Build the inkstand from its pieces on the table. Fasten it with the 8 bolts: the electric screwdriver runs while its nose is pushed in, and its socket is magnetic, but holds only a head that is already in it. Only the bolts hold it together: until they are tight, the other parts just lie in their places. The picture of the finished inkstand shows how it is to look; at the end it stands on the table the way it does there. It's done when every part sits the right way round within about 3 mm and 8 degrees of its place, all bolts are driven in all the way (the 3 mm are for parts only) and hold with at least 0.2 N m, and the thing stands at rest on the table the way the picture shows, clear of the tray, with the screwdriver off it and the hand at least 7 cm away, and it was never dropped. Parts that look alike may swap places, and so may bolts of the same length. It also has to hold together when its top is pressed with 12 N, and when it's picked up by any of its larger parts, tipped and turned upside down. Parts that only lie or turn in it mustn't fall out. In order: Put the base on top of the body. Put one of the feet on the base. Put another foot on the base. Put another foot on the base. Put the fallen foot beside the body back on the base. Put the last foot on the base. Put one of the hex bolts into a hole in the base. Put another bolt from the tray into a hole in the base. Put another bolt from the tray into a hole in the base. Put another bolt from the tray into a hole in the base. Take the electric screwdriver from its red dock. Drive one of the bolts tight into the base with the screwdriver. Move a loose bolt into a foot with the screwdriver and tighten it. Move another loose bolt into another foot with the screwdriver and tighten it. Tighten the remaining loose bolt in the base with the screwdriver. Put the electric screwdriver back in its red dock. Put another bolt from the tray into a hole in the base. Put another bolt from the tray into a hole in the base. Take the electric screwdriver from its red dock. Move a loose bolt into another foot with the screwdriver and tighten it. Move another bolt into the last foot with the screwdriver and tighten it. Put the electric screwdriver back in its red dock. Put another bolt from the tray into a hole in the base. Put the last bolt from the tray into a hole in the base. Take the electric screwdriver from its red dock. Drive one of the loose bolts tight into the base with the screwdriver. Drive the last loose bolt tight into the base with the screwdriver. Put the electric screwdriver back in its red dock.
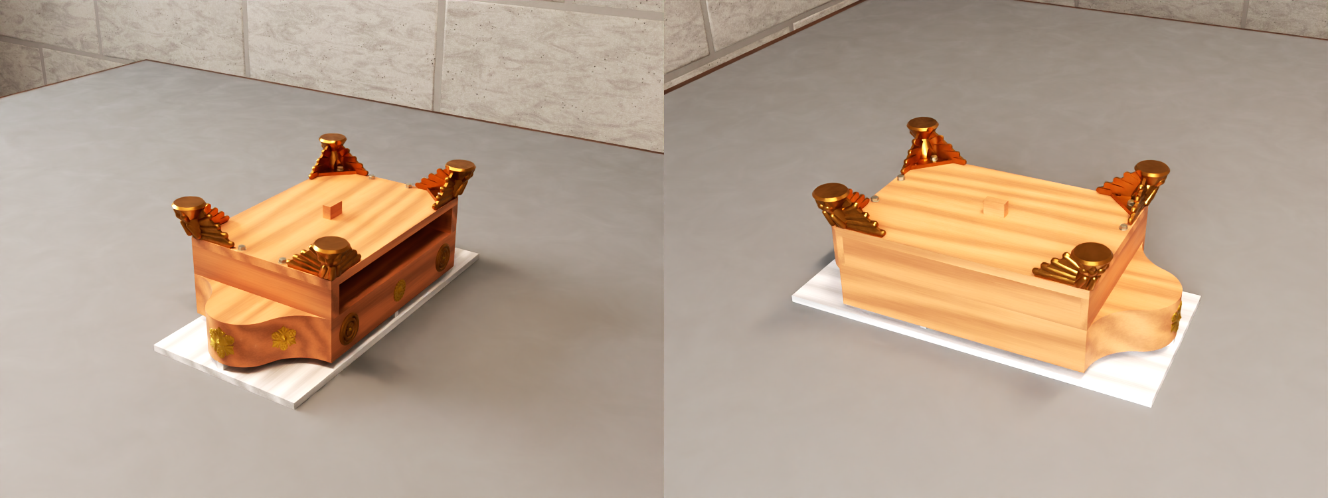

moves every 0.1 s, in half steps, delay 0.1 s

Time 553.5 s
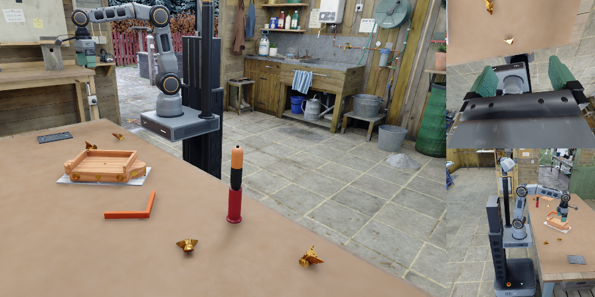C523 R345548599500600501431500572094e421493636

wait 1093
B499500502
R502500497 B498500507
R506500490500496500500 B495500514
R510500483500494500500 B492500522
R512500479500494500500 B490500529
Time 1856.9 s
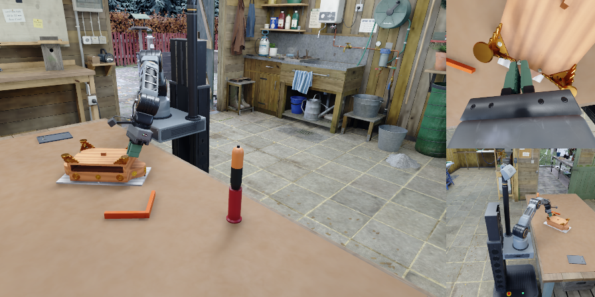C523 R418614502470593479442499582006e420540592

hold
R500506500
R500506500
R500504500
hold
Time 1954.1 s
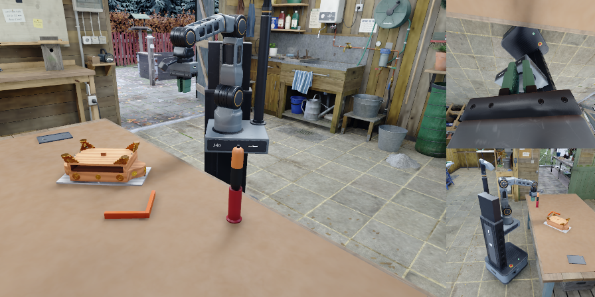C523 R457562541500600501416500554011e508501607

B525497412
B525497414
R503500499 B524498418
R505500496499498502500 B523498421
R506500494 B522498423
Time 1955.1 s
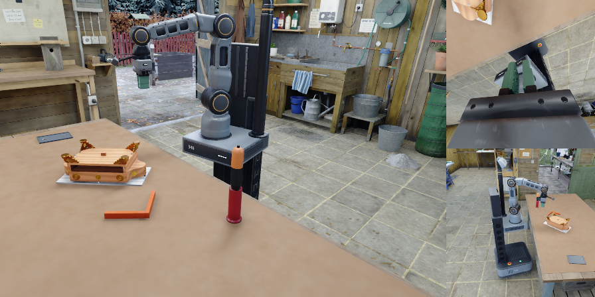C523 R417562555500600501454499589011e494501587

R508500486500494500500 B514499454
R509498485500494500500 B512499460
R508500484500494500500 B510499466
R507500485500494500500 B507499472
R506500483500494500500 B505499480
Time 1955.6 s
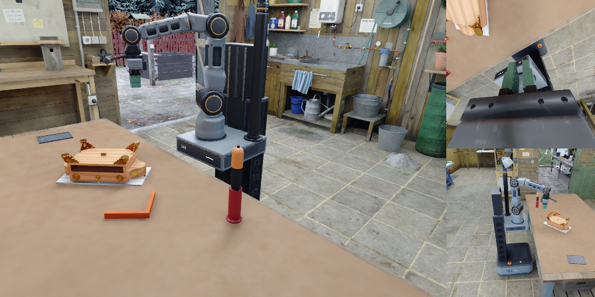C523 R409562558500600501462499592011e489501584

R508500479500494500500 B503499487
R508500479498494499500
R509500482498494499500
R507500485500494500500
R503500490
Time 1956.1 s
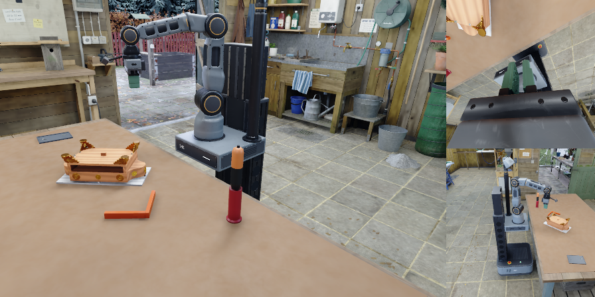C523 R410562555500600501459499591011e489501584

R502500497500498500500
R501500498
hold
hold
hold
hold
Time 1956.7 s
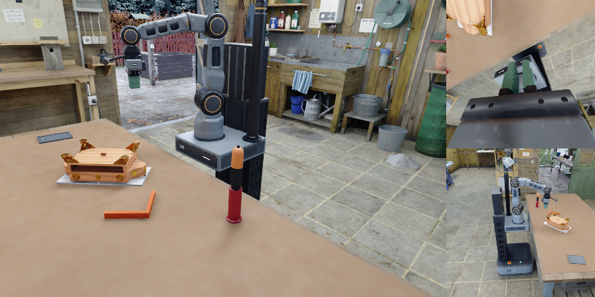C523 R410562554500600501458499591011e489501584

B500500500
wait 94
R500502500
Re498488499
Re497478498
Re497468498
Re494466499
Re492460498
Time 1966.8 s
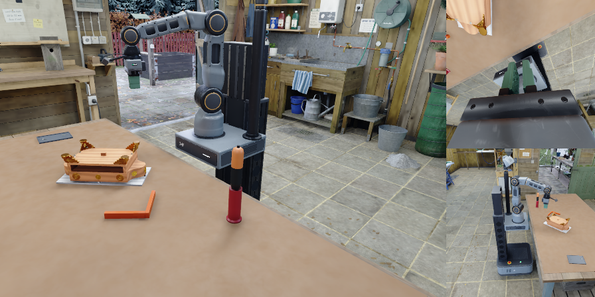C523 R410562554500600501458499591011e488496583

Re490458497
Re490458497
R500500500e490462497
Re490464497
Re492470498
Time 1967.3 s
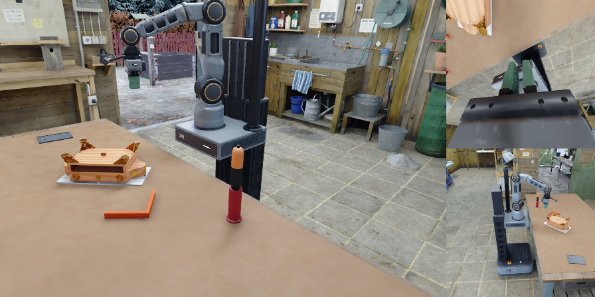C523 R410562554500600501458499591011e485486582

R500498500
Re497486498
hold
hold
hold
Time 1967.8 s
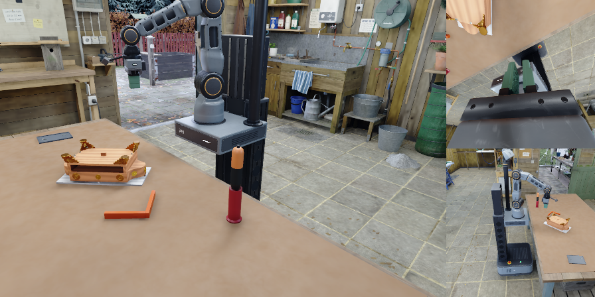C523 R410562554500600501458499591011e484482582

hold
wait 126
R500500500500500500504
R505500496
R510500487
R522500471
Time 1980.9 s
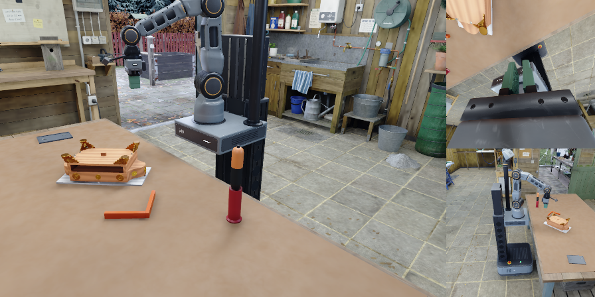C523 R411562553500600501458499591011e485482582

R536500456500500500507
R550502439
R563504426500500500503
R570506418
R577506415498500499504
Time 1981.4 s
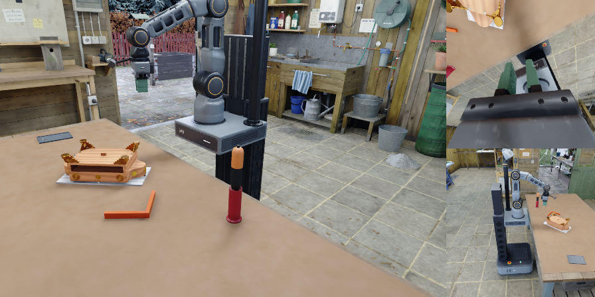C523 R425563537499600501458498591021e488482585

R578506414
R576504413498500499504
R576504413
R577504411498500499503
R578506409
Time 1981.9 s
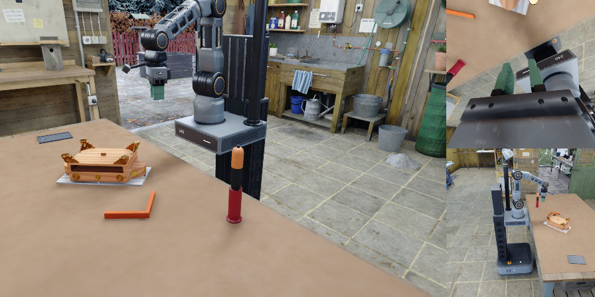C523 R445564515499600501458499591032e484482582

R578504409499500497504
R579504412
R578504414498500499503
R579504412
R577504411498500499504
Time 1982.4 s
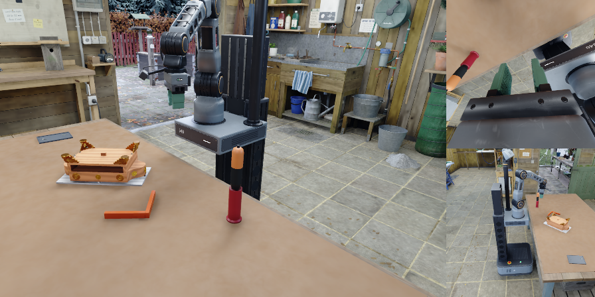C523 R465565492499600501458499591039e482483569

R577506411
R577506411500500500503
R578504409
R578504409498500499504
R577504411
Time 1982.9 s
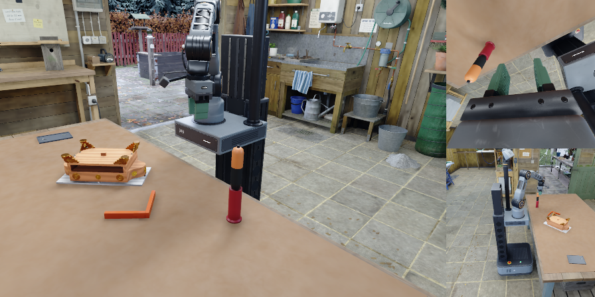C523 R485566469498600501458498591050e485489549

R578506409499500497503
R577506411
R572508415
R566512425
R555520440498500499503
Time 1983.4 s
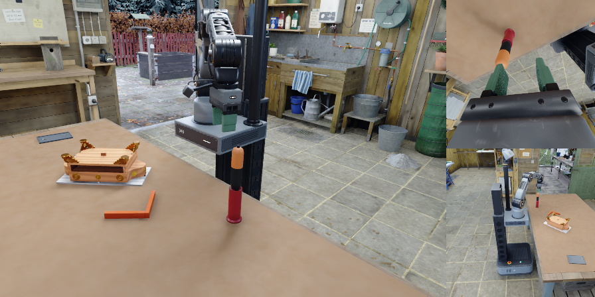C523 R504568448499600501458499591053e492503530

R539526458
R523526474
R510522487
R503516495
R501510498
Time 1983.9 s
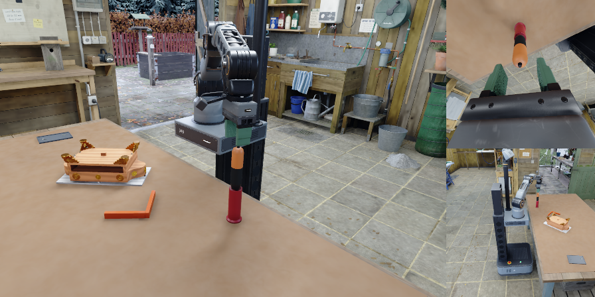C523 R510573441499600501458499591056e495510524

hold
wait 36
R499500502500500500503
R500506500
R500512500500498500491
R502524501501498503500
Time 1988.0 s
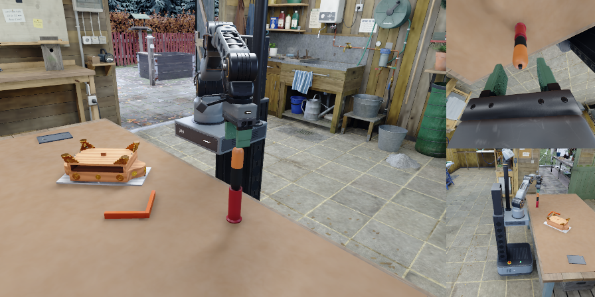C523 R510575441500600500458500591058e495510523

R505532503501500503485
R506540501
R503544499500500500490
R500546500
R500542500
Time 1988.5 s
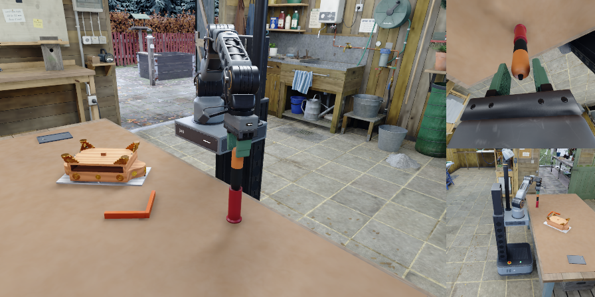C523 R511584441498600501457498590042e496513521

R500532500
R500522500
R500510500
hold
hold
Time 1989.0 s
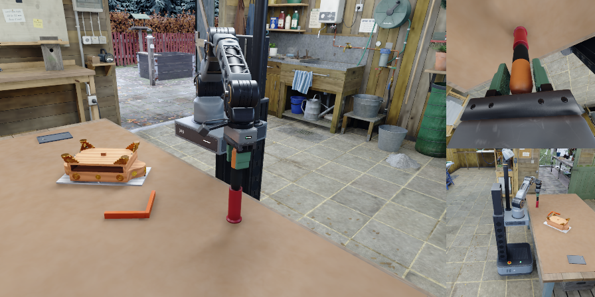C523 R511591441498600501457499590042e497514520

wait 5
R500500500
R500502500
hold
R500504500
R500504500
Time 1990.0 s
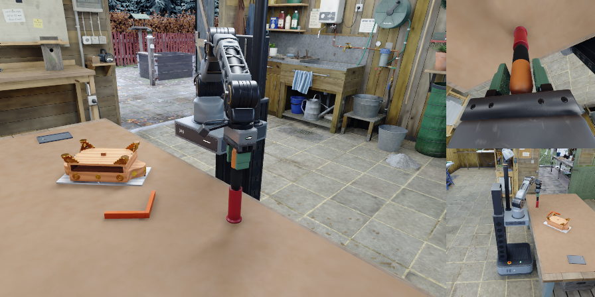C523 R511591441498600501457499590042e497514520

R499504502
hold
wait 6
R500500500500500500478
hold
hold
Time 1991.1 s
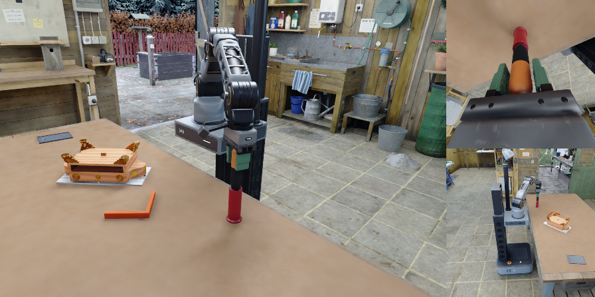C523 R511591441498600501457499590042e497514520

hold
hold
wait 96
R500496500
R500488500
R500474500
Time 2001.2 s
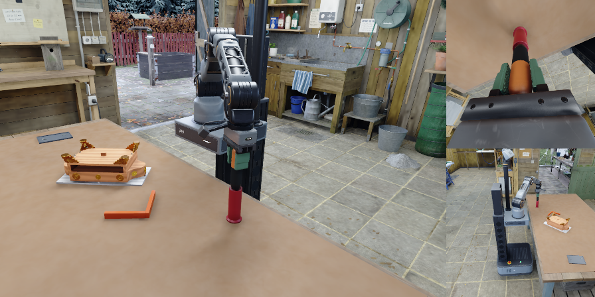C523 R511591441498600501457498590033e497514520

R500456500
R501438498
R501422498
R500412500
R499408502
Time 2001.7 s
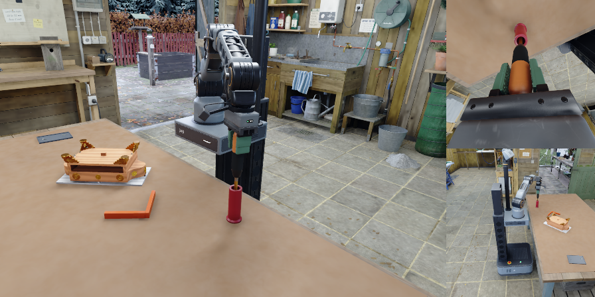C523 R512575441498600501458499591033e496510523

R491414507498504499500
R478424513498512499500
R461440523500520500500
R444460531500530500500
R428478543500540500500
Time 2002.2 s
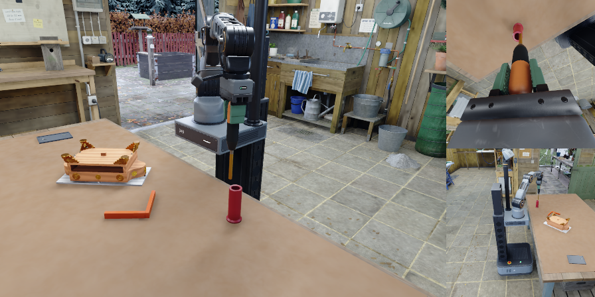C523 R504558445499600500470500595033e492503529

R414492553500548500500
R407500558500552500500
R404504563500554500500
R404504563502554501500
R405504562502552501500
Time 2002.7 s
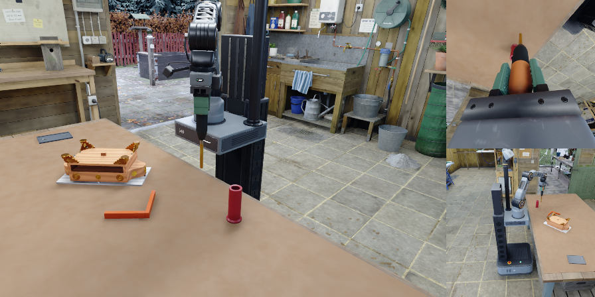C523 R480558460499600500516500599033e483492544

R404506559500552500500
R401506560500554500500
R402504562500554500500
R403504561502554501500
R401504560502554501500
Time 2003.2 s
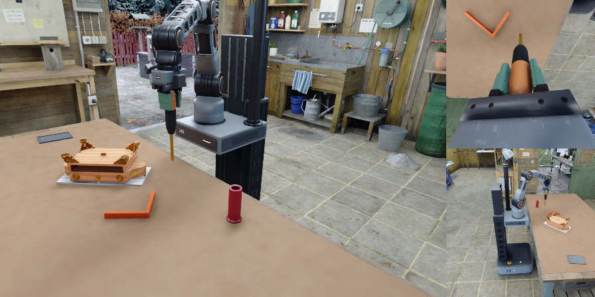C523 R455560476500600501560500580033e477488555

R401504560500554500500
R402504558500554500500
R402504558502554501500
R403504556502552501500
R410504556500548500500
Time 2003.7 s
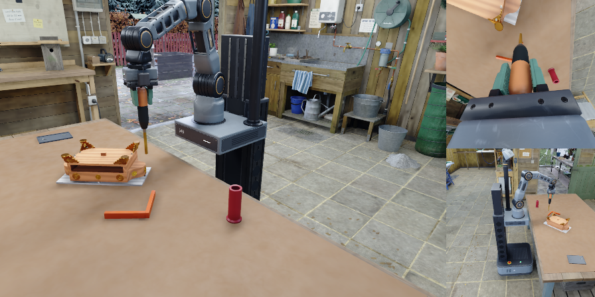C523 R430562491500600501591499542033e471486560

R421508550500542500500
R436514541502534501500
R455518529502524501500
R475518515499514502500
R489514507499508502500
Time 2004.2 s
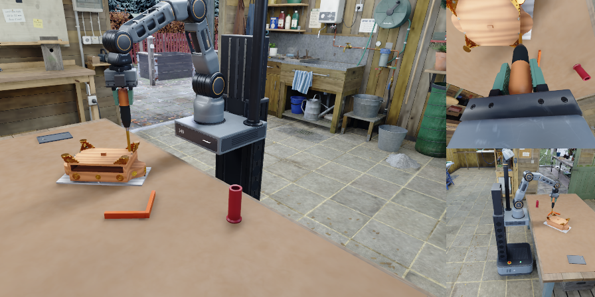C523 R415566500500600501599500516033e467487561

R497510501
R498506499
hold
hold
hold
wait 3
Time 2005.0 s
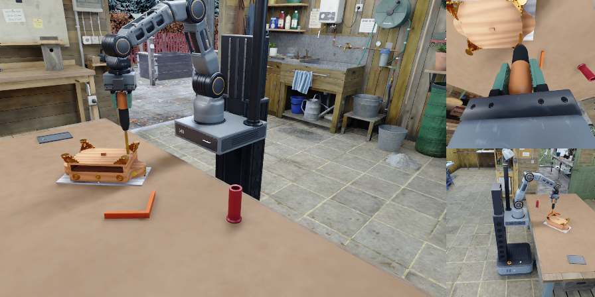C523 R415567500500600501599500515033e466487561

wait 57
R501502498
R500506496
R501508494
R501506494
hold
R500502500
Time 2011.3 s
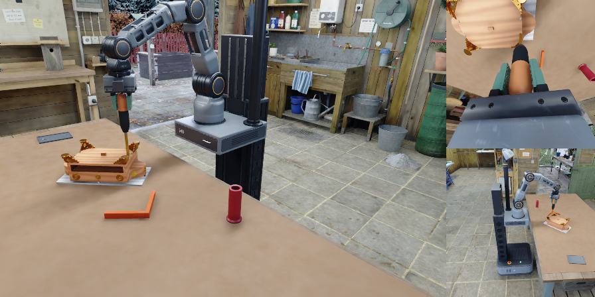C523 R415569499500600501599500515033e465488560

hold
R500500500
hold
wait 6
R500498500500498500500
R500500500500480500500
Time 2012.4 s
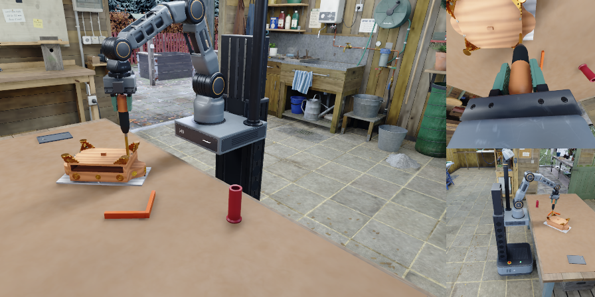C523 R415570499500600501599500515033e465488559

R500502500500458500500
R502502501500430500500
R502500501500410500500
R500500500500400500500
R500502500500398500500
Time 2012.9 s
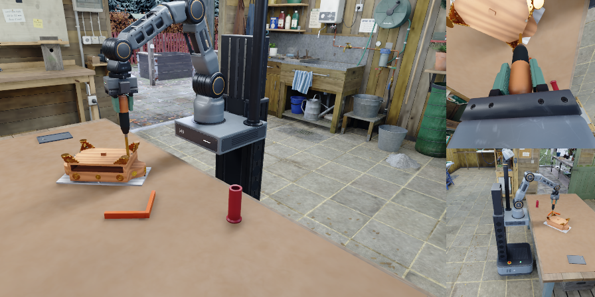C523 R415570499499600501570500571033e465488559

R499500502500396500500
R499500502500398500500
R499500502500398500500
R500500500500398500500
R500500500500398500500
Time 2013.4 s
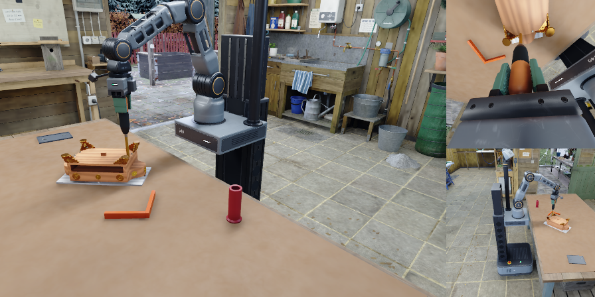C523 R415570500500600501485499599033e465488559

R498500499500396500500
R498502499500396500500
R500500500500396500500
R500500500500398500500
R500500500500398500500
